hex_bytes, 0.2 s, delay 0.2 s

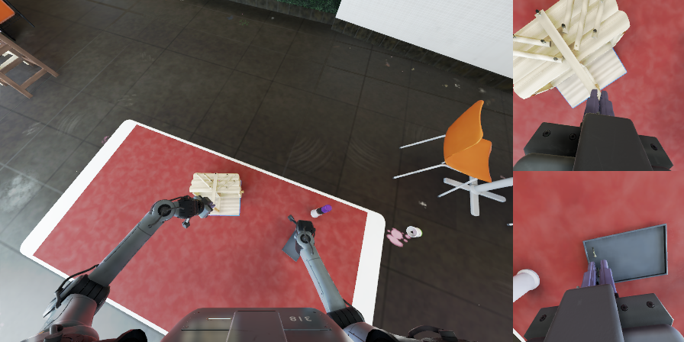R 253 1021 10, 17 98 -14, -64 0 -77, 10. L -227 862 150, 21 95 22, 71 0 -71, 6. Base. Head 0 69. Camera 1049, 0 93 36, 100 0 0

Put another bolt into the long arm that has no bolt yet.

7FE800806800800800E53800800800800800800FF8800800800800800
